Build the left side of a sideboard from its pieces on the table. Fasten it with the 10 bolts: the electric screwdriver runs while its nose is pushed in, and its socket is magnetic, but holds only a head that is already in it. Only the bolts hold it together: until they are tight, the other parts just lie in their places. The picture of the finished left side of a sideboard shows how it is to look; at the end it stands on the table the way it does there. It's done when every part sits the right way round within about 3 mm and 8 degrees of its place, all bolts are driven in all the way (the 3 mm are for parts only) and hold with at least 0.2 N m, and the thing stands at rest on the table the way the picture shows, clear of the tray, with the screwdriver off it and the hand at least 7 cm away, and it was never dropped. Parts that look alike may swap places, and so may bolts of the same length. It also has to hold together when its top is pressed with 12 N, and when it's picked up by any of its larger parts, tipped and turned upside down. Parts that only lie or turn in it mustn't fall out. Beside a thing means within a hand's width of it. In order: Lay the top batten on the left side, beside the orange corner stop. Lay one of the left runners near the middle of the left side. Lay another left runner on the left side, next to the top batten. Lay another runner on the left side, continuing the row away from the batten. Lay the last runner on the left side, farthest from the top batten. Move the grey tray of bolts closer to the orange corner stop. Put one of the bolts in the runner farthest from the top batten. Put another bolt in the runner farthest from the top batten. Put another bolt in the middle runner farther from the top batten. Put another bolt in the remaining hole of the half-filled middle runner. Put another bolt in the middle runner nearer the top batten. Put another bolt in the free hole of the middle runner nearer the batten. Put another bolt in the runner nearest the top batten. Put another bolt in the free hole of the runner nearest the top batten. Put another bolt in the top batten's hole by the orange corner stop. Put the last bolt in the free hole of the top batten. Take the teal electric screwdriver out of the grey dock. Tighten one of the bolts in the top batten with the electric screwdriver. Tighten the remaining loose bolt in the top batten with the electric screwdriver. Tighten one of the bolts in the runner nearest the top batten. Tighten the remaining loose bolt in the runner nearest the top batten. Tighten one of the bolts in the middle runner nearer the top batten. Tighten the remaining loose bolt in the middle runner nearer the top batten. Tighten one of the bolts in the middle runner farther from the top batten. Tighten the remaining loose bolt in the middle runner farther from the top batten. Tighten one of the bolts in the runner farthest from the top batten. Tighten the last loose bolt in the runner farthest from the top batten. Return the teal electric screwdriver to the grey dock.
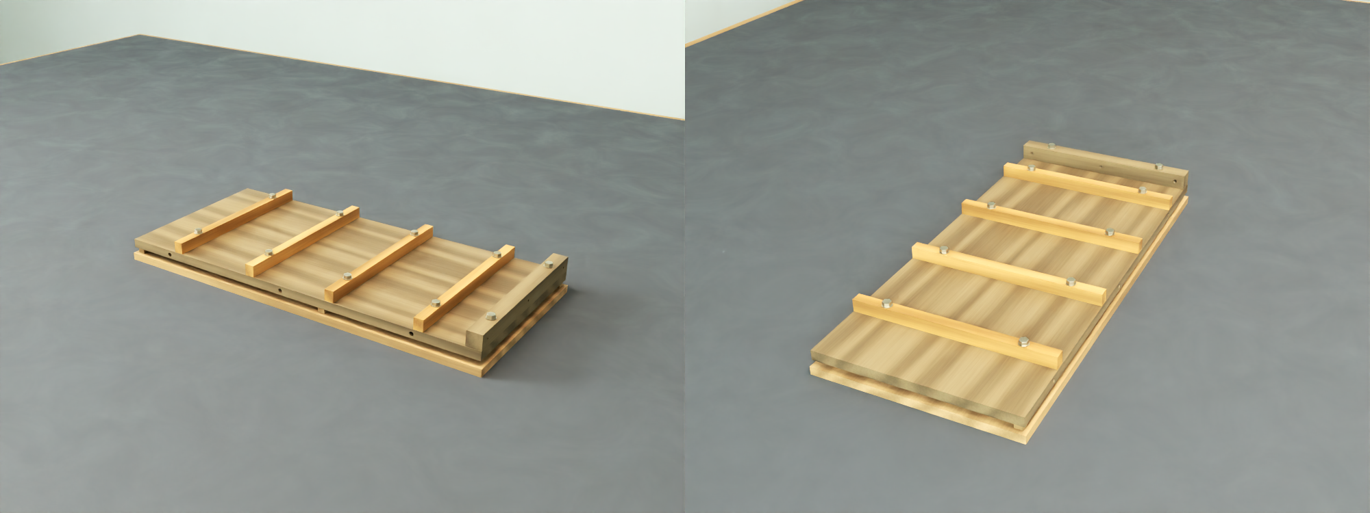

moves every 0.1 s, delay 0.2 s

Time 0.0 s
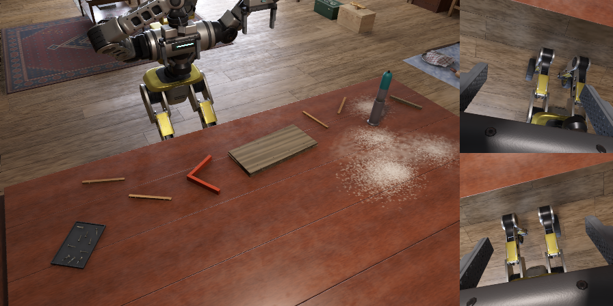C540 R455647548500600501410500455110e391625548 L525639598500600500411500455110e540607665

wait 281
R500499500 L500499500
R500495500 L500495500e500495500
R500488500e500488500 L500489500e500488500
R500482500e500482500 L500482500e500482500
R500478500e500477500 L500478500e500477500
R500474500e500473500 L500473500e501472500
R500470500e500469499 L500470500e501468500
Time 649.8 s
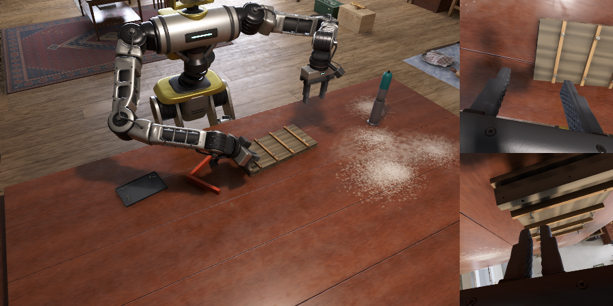C540 R520705489560566545446492584011e417664481 L572676532500600500410501457060e590638600

hold
hold
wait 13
R496498500497498498500
R491497499494494496500
R481494498488488493500
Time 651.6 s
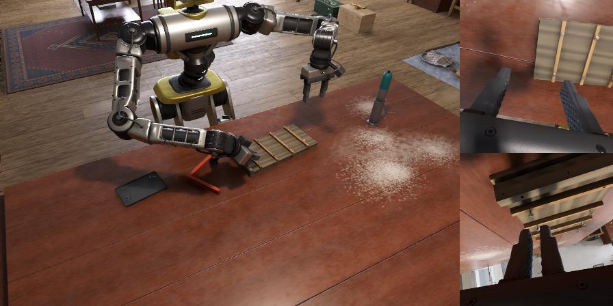C540 R520705489560566545446492584011e416664481 L572676532500600500410500457060e590638600

R471491497482482490500
R463490496477477487500
R458490495475473485504e461488502
R455492495473471485500
R455494495473471485500
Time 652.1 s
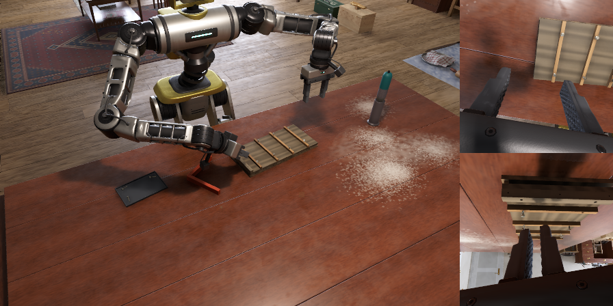C540 R505701487559569542425527561011e400661481 L572676532500600500410500457060e590638600

R455497494473470486500
R455498492473469486500
R455500493474469486500
R454502494474469486500
R455504495474468487500
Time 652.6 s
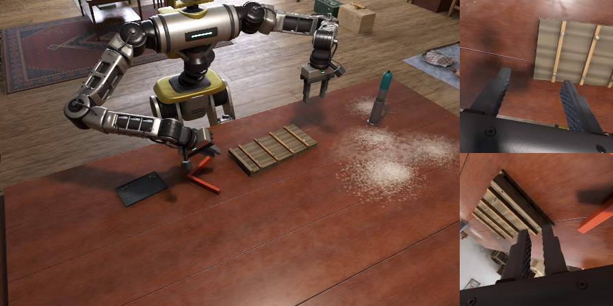C540 R481698483557573537423564492015e379654487 L572676532500600500410500457060e590637600

R456504496474468488500
R456505495474468488500
R454507494475467488500
R454510494475467488500
R455514494475467489500
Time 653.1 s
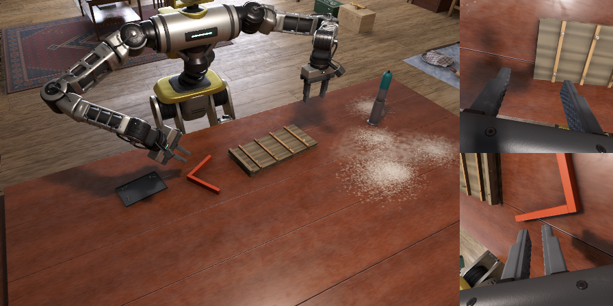C540 R459700481555577533458559431015e365647495 L572676532500600500410500457060e590637600

R458516495476469490500
R461517495479471491500
R470517496484478493500
R481516498489485495500
R490512499494492498500
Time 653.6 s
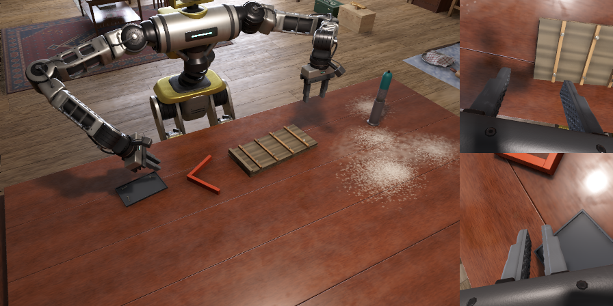C540 R435708478552580529517524404015e355636504 L572676532500600500410500457060e590637600

R496507499
R500503500499499500500
hold
hold
R500500500
